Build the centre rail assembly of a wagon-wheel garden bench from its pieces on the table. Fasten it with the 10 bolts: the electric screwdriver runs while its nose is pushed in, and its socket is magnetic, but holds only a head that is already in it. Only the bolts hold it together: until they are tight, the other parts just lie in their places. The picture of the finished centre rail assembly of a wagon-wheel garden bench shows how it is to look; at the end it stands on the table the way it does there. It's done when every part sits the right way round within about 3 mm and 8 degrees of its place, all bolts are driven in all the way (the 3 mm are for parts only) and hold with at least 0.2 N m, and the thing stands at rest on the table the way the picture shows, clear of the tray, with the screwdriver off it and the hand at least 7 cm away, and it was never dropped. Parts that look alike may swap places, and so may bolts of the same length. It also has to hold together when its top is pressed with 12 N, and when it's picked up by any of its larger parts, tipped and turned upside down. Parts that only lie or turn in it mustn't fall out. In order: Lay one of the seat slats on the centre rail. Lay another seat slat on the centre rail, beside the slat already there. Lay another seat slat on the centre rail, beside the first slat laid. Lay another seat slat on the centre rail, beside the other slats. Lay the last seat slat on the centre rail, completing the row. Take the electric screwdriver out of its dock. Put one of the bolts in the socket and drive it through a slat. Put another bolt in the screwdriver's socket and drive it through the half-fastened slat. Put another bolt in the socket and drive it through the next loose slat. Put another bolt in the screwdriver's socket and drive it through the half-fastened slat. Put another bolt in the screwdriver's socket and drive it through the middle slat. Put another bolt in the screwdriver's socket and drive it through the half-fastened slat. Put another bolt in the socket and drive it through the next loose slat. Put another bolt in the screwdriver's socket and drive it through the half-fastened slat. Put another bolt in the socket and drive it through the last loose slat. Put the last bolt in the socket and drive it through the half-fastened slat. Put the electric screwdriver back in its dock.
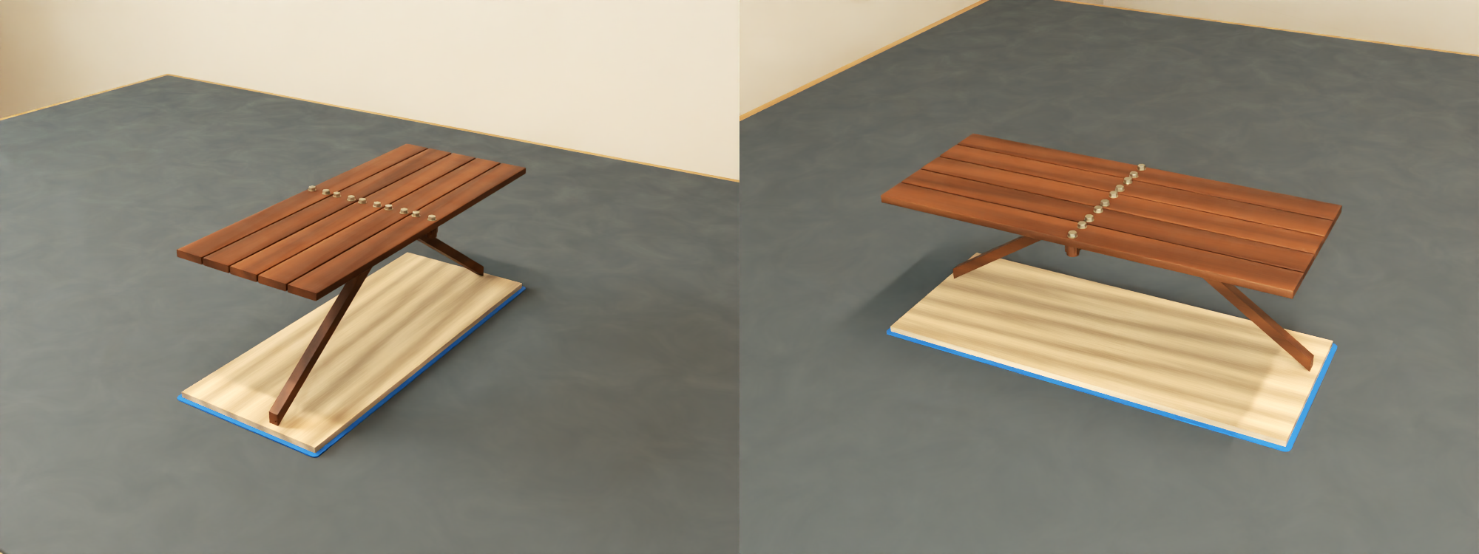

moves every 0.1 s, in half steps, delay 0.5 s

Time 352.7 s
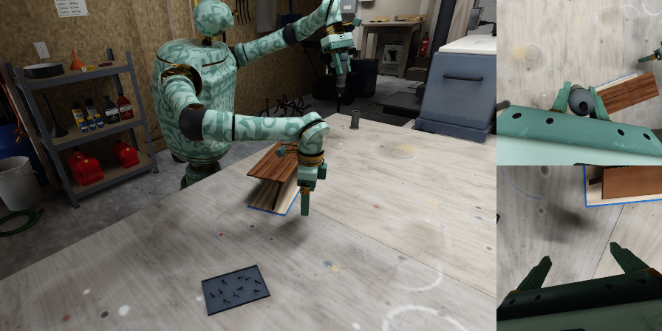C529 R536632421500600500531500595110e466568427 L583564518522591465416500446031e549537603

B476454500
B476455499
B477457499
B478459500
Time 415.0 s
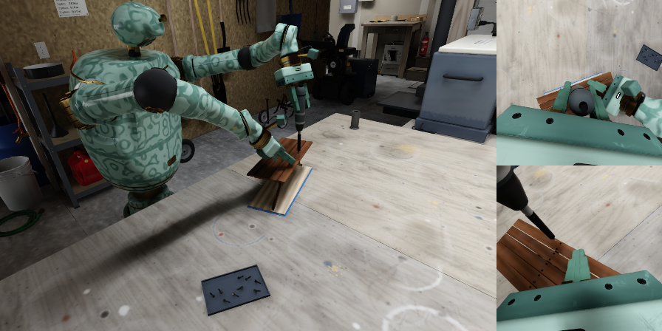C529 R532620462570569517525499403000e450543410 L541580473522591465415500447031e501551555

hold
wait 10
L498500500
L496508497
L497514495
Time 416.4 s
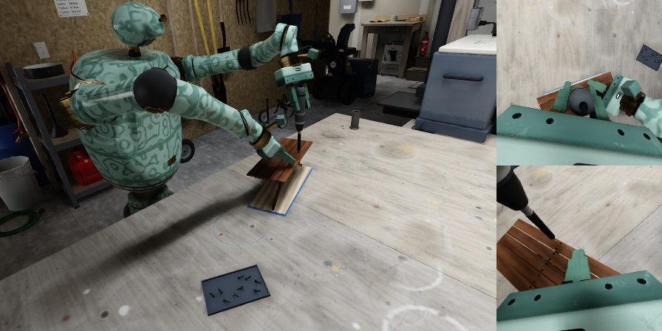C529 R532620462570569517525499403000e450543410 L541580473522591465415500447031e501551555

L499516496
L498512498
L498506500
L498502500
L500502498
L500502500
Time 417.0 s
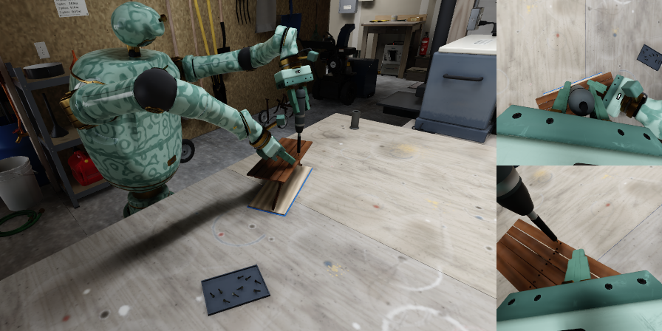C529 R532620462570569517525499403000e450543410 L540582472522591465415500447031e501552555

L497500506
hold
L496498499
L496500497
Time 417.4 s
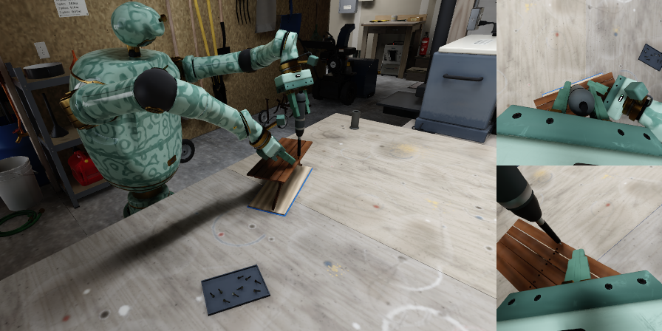C529 R532620462570569517525499403000e450543410 L541584472522591465415500447031e501554554

L500502500
hold
L497500504
L496500501
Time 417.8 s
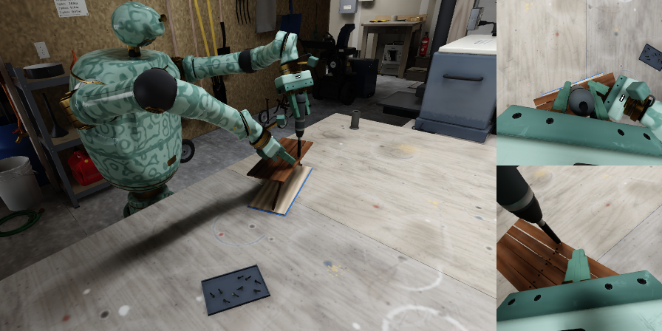C529 R532620462570569517525499403000e450543410 L541585472522591465415500447031e501554555

L498500498
L501498496
L500498500
hold
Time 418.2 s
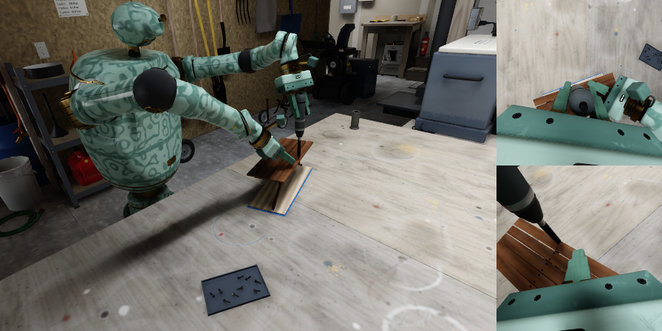C529 R532620462570569517525499403000e450543410 L541585472522591465415500447031e501554555

R500498502
hold
hold
hold
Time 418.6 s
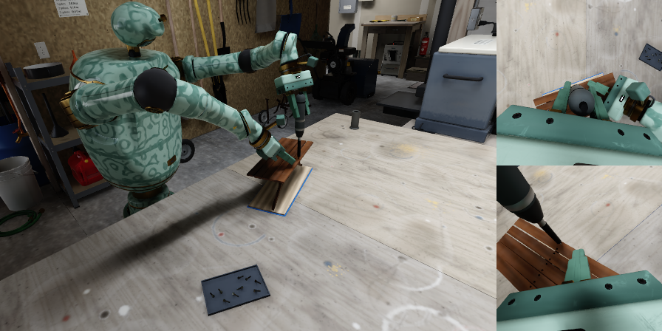C529 R532620462570569517525499403000e451543410 L540585472522591465415500447031e501554554

Le503518496
hold
L498498500
hold
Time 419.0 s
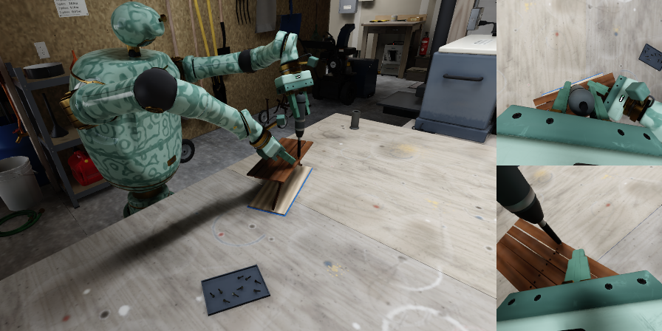C529 R532620462570569517525499403000e451543410 L541585472522591465415500447031e501554555

hold
hold
hold
hold
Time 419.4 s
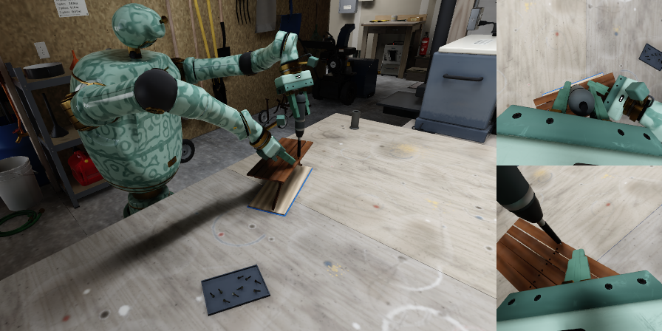C529 R532620462570569517525499403000e451543410 L541585472522591465415500447031e501557554

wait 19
L498500500
L500500498
L500498498
L502498500
L499498504
L495496505
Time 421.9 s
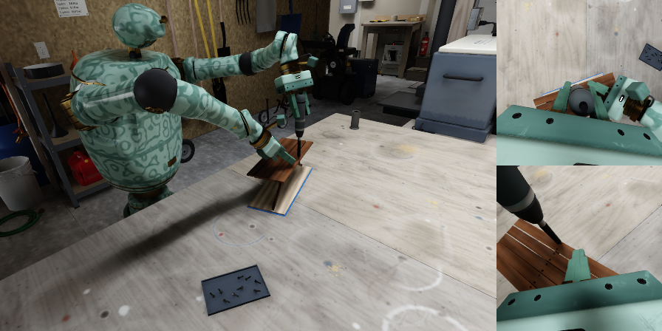C529 R532620462570569517525499403000e451543410 L540585472522591465415500447031e501557554

L493496503
L494498499
L497500495
L499500496
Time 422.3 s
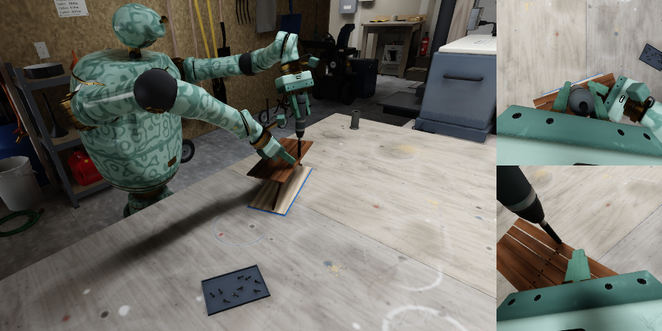C529 R532620462570569517525499403000e451543410 L541585472522591465415500447031e501557554

L500500498
L502500502
L501500504
L499500504
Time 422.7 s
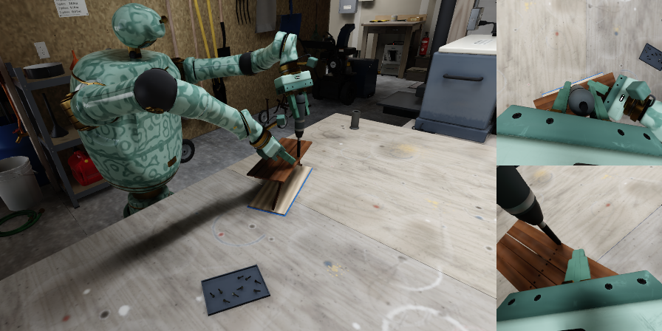C529 R532620462570569517525499403000e451543410 L540585472522591465415500447031e501557555

hold
L496500501
hold
hold
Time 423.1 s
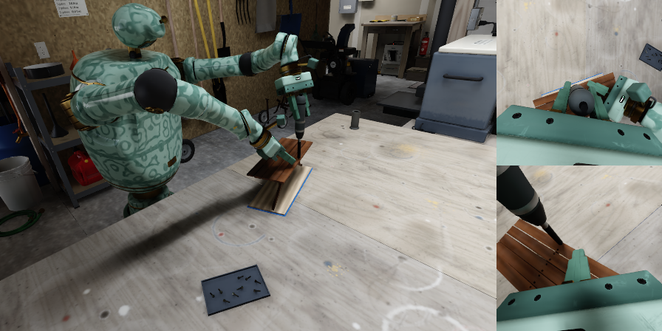C529 R532620462570569517525499403000e451543410 L541586472522591465415500447031e501557554

hold
hold
hold
hold
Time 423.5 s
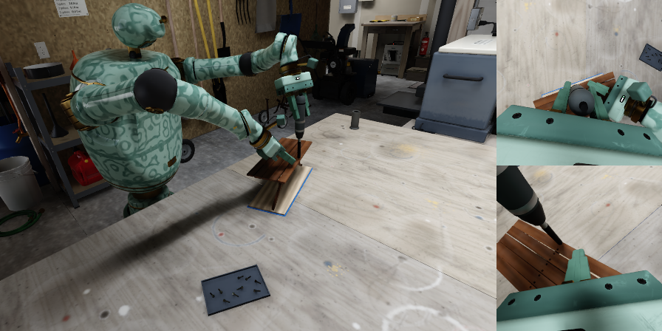C529 R532620462570569517525499403000e451543410 L540586472522591465415500447031e501557554

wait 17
L500502500
L500504500
hold
L498506502
hold
L500506500
hold
L500506500
hold
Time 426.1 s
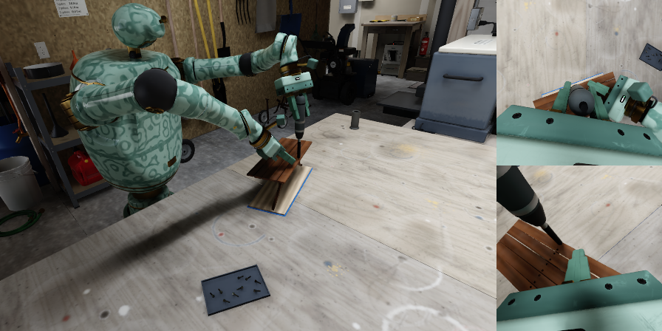C529 R532620462570569517525499403000e451543410 L540586472522591465415500447031e501557554

L500506500
hold
hold
L500506498
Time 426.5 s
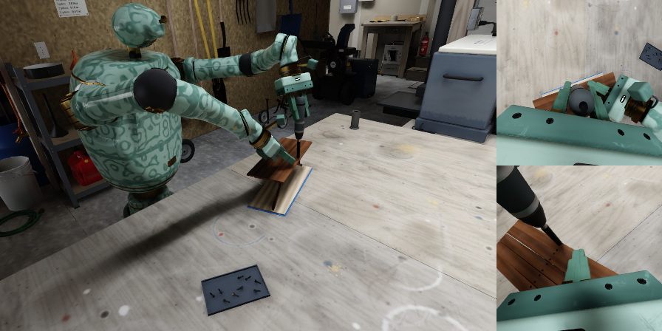C529 R532620462570569517525499403000e451543410 L540587472521591465415500447031e501558554

hold
L500508500
hold
hold
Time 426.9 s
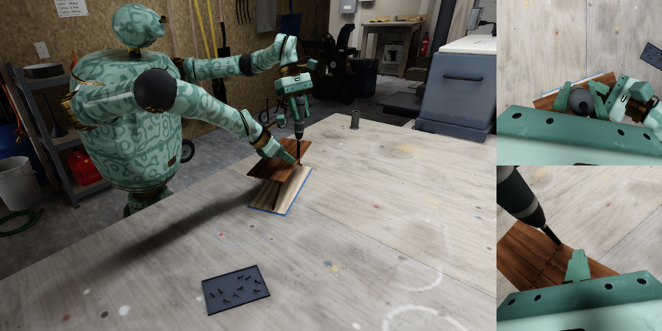C529 R532620462570569517525499403000e451543410 L540587472522591465415500447031e501558555

hold
hold
L498508500
hold
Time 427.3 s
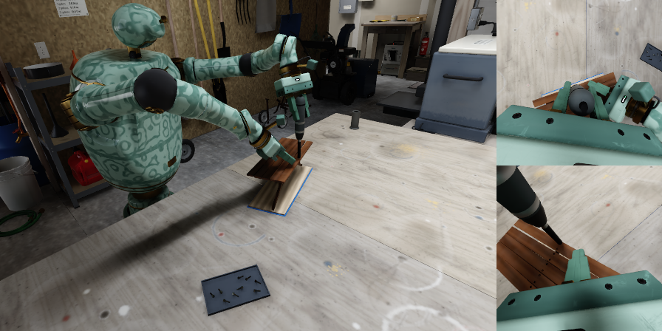C529 R532620462570569517525499403000e451543410 L540587472522591465415500447031e501558555

hold
hold
hold
hold
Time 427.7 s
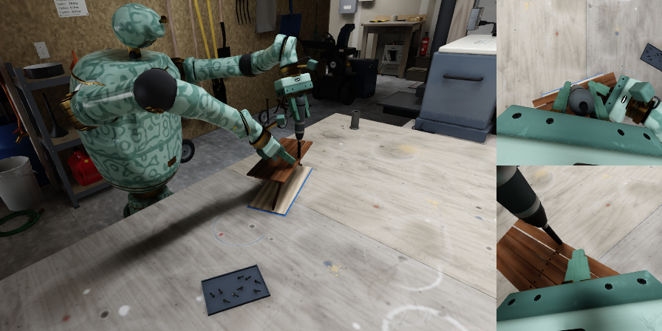C529 R532620462570569517525499403000e451543410 L540587472522591465415500447031e501558555

hold
L500508500
hold
hold
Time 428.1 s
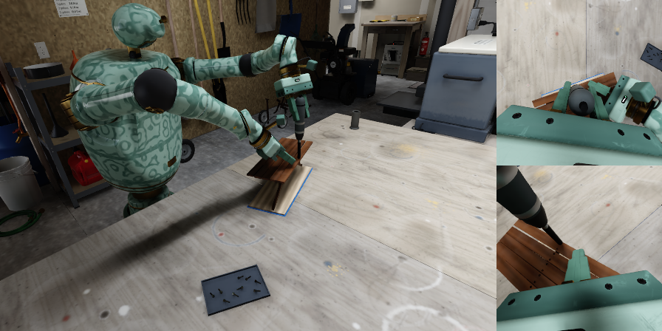C529 R532620462570569517525499403000e451543410 L540587472523591465415500447031e501558555

L498506500
hold
hold
hold
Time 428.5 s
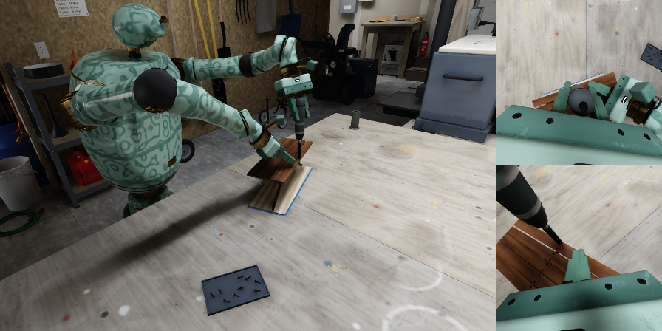C529 R532620462570569517525499403000e451543410 L540588472522591465415500447031e501558555

L500508500
hold
L498506500
L498506500
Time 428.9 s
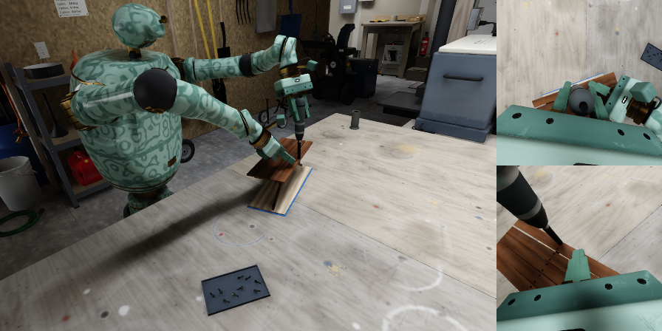C529 R532620462570569517525499403000e451543410 L540588472523591465415500447031e501558555

hold
hold
hold
L498508500
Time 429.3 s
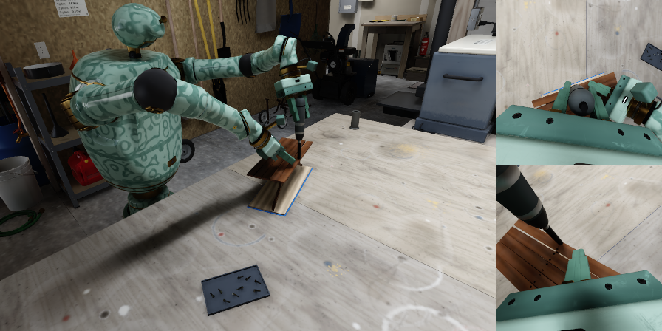C529 R532620462570569517525499403000e451543410 L540588472522591465415500447031e501559555

hold
hold
hold
hold
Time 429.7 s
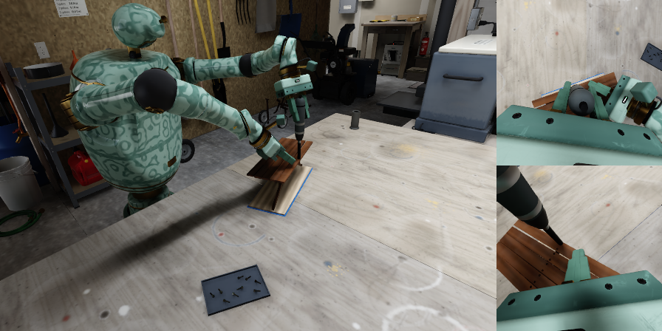C529 R532620462570569517525499403000e451543410 L540588472523591465415500447031e501559555

hold
hold
L498508500
hold
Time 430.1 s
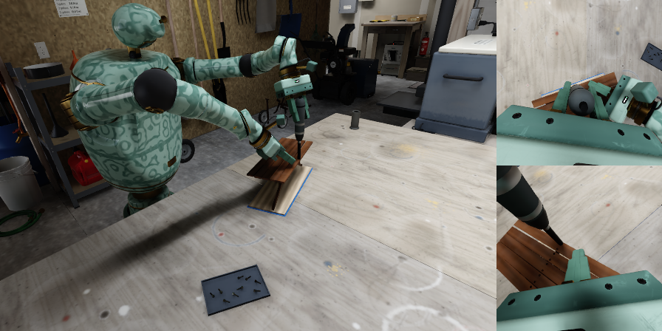C529 R532620462570569517525499403000e451543410 L540588472523591465415500447031e501559555

hold
hold
hold
hold
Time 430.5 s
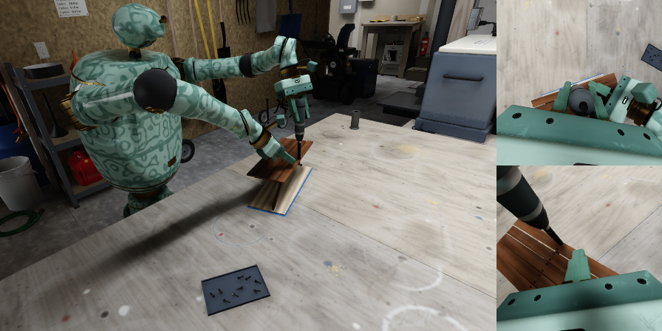C529 R532620462570569517525499403000e451543410 L540588472523591465416500446031e501559555

hold
hold
Le498520491
hold
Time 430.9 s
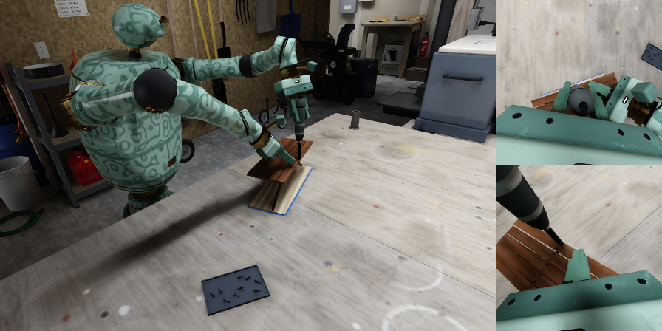C529 R532620462570569517525499403000e451543410 L540588472523591465416500447031e501559555

hold
hold
L500506500
hold
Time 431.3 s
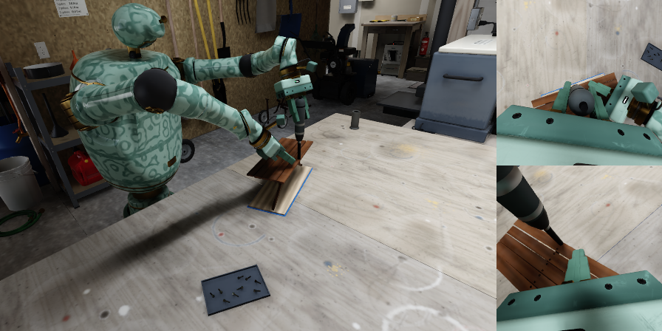C529 R532620462570569517525499403000e451543410 L540588472523591465415500447031e501559555

hold
hold
hold
hold
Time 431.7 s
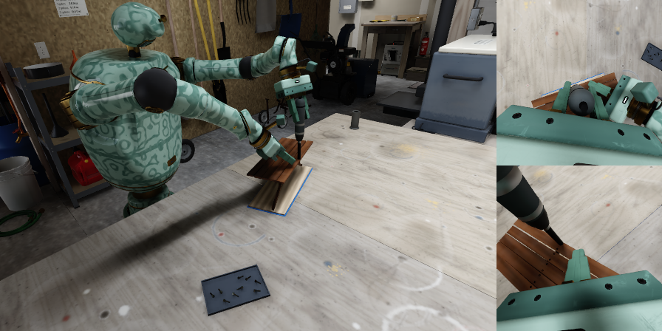C529 R532620462570569517525499403000e451543410 L540588472523591465415500447031e501561554

hold
hold
hold
hold
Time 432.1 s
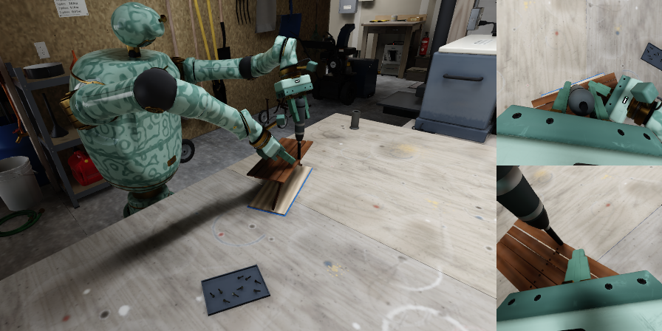C529 R532620462570569517525499403000e451543410 L540588472523591465415500447031e501561554

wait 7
R498502500
R498506500
R500508500
R500508500
R500506502
R500506500
R500508500
R500510500
R500500500 L500498500500500500500
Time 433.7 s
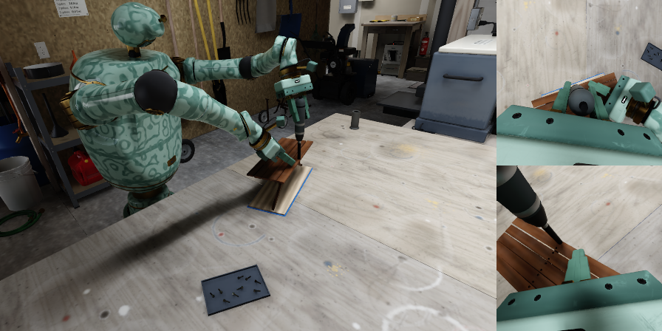C529 R532621462570569517525499403000e451544410 L540588472523591465415500447031e501561554

hold
hold
hold
hold
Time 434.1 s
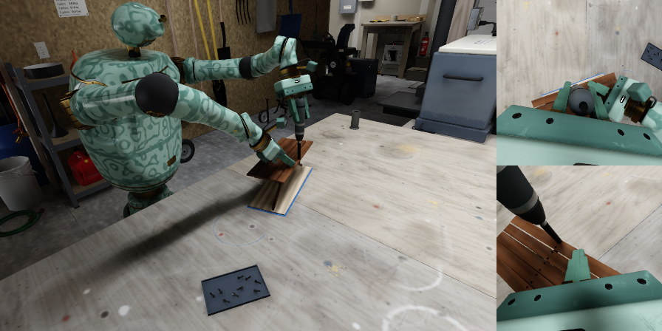C529 R532623462570569517525499403000e451545410 L540588472523591465415500447031e501561554

hold
hold
hold
hold
hold
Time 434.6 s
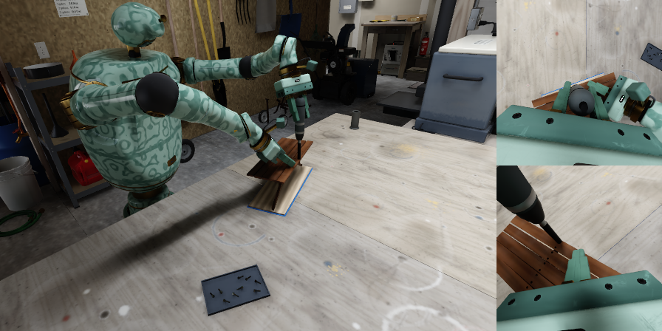C529 R532623462570569517525499403000e451545410 L540588472523591465415500447031e501560554

L500500500
L500496500
R500502500 L500490500
L500484502
L498472502
L498462502
L498464500
L498478498
L498492500
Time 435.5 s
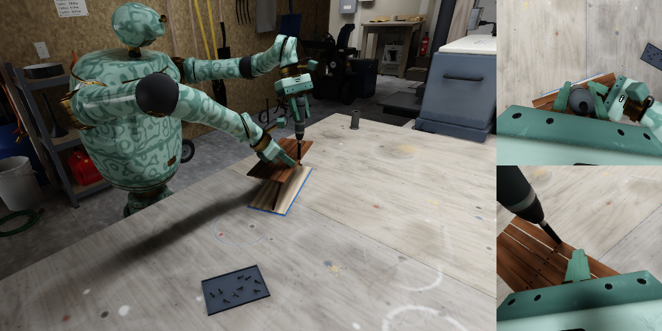C529 R532623462570569517525499403000e451545410 L541587472522591465415500447031e501560554

hold
hold
hold
hold
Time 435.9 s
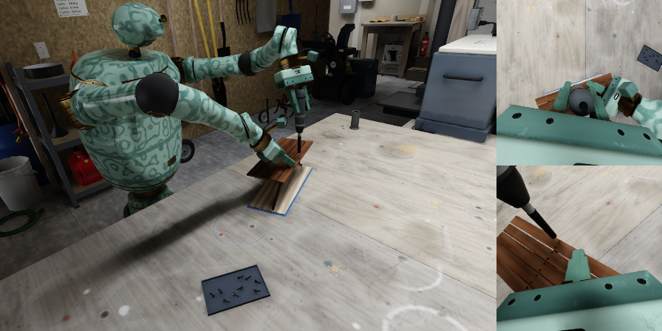C529 R532623462570569517525499403000e451545410 L540581472523591465415500447031e501556553

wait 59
R498500500
R494488501 L498492500
R490472498500502502514 L498486500
R481454490502504502508 L494478499
R473446479504508503500e471472470 L488470498
R466456453505518505500 L481464492
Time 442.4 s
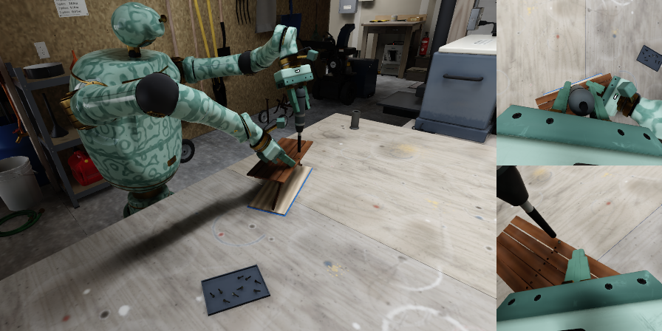C529 R532623462570569517525499403000e451545410 L540581472523591465415500447031e501556553

R458474427509530508500 L477460490
R455490414510538510500e452504442 L476458487
R454498408510540514500 L476458487
R450506405511540516500e451512448 L480464488
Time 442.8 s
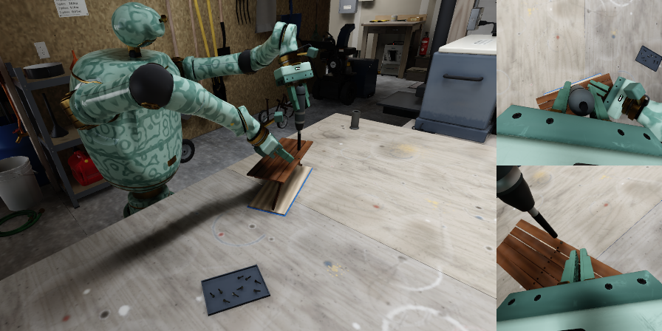C529 R530616461570570516523500403006e449540409 L540578472522591465415500447031e501555552

R448512405511540518500e447518447 L485474493
R448520405511538520500 L489480494
R448522405508538522500e451520458 L489484496500500500500
R448526409508536522500
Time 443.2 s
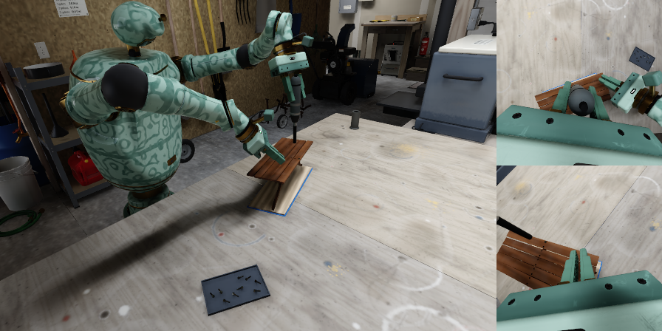C529 R521611446568573506500507400006e440537398 L536570469522591465415500447031e500549550

R451530412510534524506
R448530415510534524500e460524472
R442536418510532524500
R446544419510530524500
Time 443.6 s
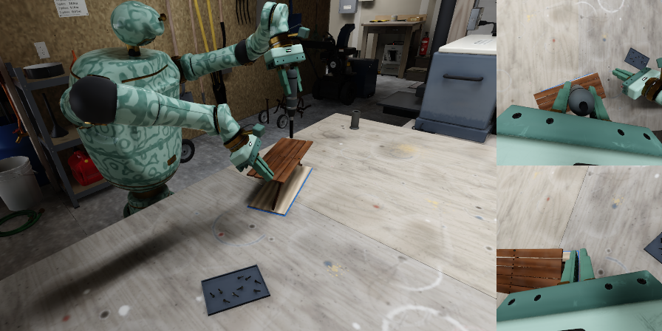C529 R510614426557582494471513405006e429540388 L533565467523591465415500447031e498545548

R452546420510530524500
R449550422512528525500e474534485
R448550419512526523505
R446550417510524522500
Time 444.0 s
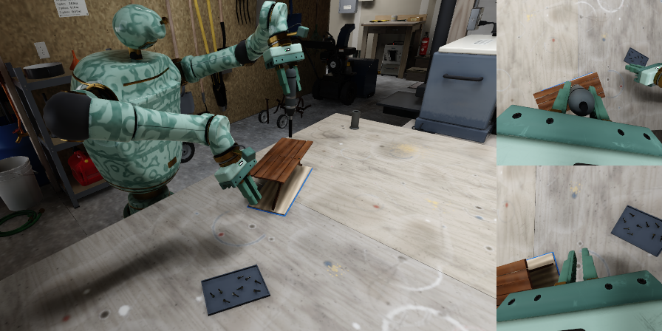C529 R499621408541591488447513416012e419545381 L532565467522591465415500447031e499546548

R449550422511522520497 L498500502
R455546433511520518500
R458544443511518518500
R469532458508514514500
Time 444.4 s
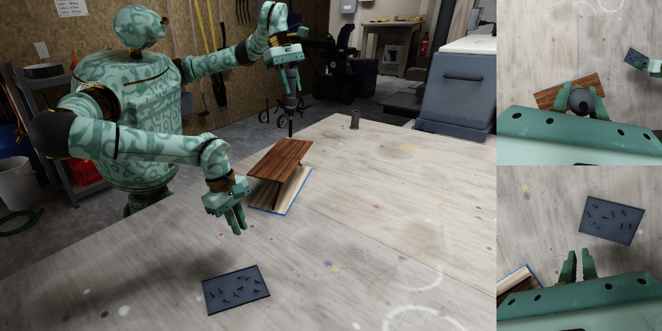C529 R488631390522597490429509430012e412551377 L532564467523591465415500447031e499546548

R481522472504510509500
R490510486
R495502495500502502500
R498498500
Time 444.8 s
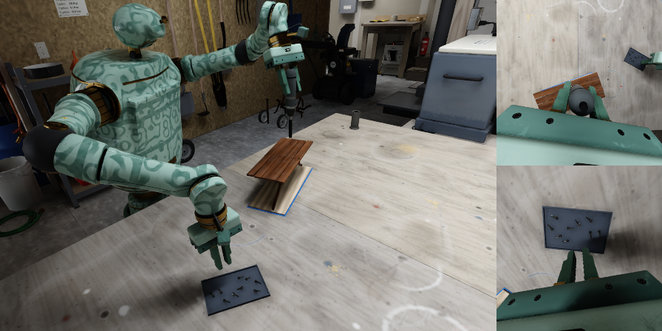C529 R478642375506600497418503443014e408557375 L532565467522591465415500447031e499545548

hold
hold
hold
hold
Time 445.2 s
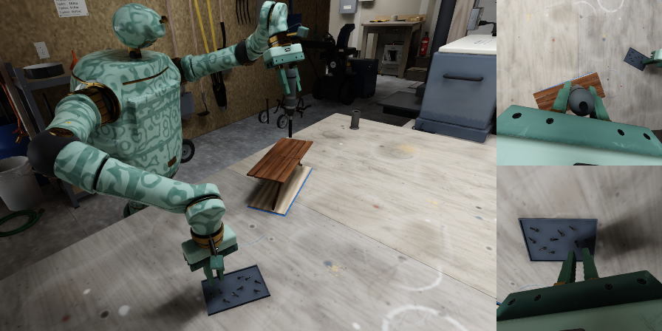C529 R474646370500600500414500448014e409560375 L532565467522591465415500447031e499545548

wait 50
R500504500500500500497
R504516503500498500500
R504526503500496500500
R502526502
R502522502
R502520502
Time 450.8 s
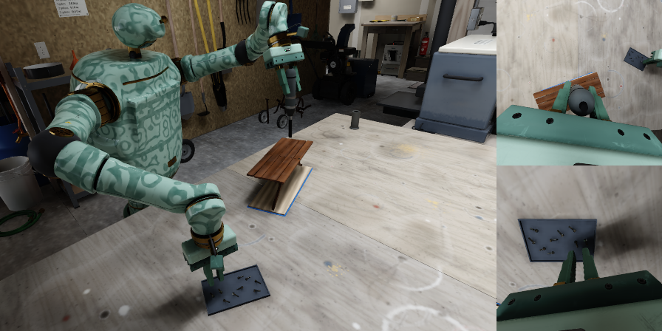C529 R474646370499600500414499449014e409560375 L532565467522591465415500447031e499545548

R500514500500498500503
R500506500
R500500500500500498496
hold
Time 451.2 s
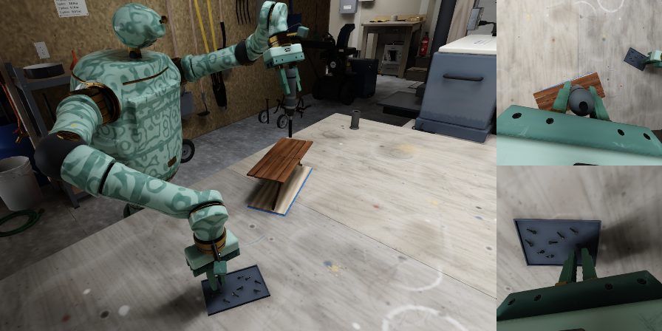C529 R475651370499600500415499447011e411562376 L532565467522591465415500447031e499545548

hold
hold
hold
hold
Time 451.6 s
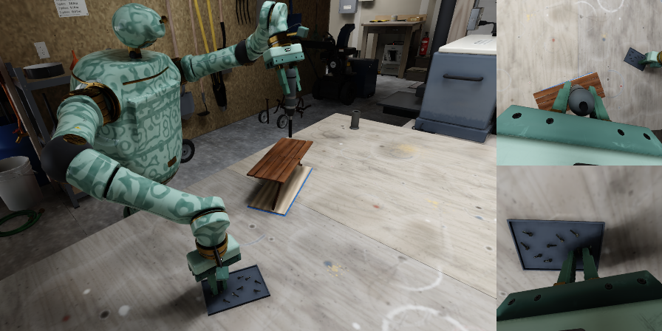C529 R476654370499600500416499446014e413564376 L532565467522591465415500447031e499545548

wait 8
R500502502
R500504502
R500506502e508496503
R500498500e500500500
hold
hold
hold
R498498502
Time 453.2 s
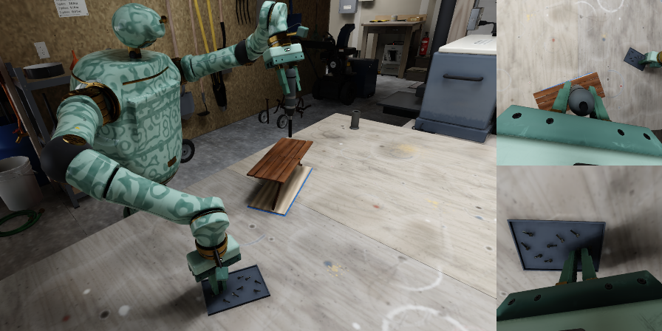C529 R476654370500600500415500447010e413564376 L532565467522591465415500447031e499545548

hold
hold
hold
hold
